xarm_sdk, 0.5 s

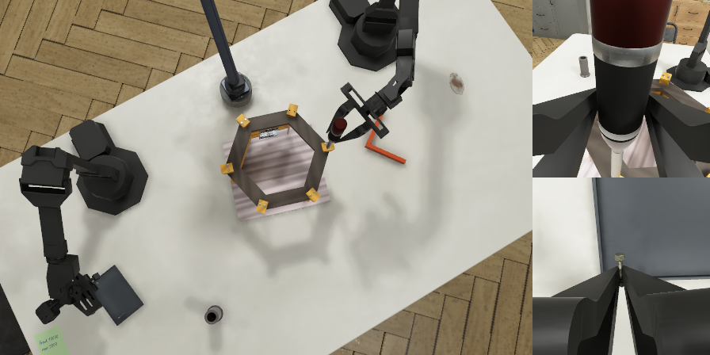R 325 -652 47, 0 0 -100, 98 19 0, 2. L 335 104 348, 12 -94 -31, -99 -13 0, 30. Camera 515 -192 1414, -16 10 -98, 50 87 0
right.set_servo_cartesian([324.5, -651.5, 46.6, 179.9, 0.2, 100.9])
right.set_gripper_position(25)
left.set_servo_cartesian([334.7, 104.0, 347.8, -179.6, -72.0, -83.2])
left.set_gripper_position(384)

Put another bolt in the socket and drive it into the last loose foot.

right.set_servo_cartesian([324.5, -651.5, 46.5, 179.9, 0.2, 100.9])
right.set_gripper_position(0)
left.set_servo_cartesian([334.6, 106.8, 344.3, -179.8, -71.9, -83.0])
left.set_gripper_position(326)
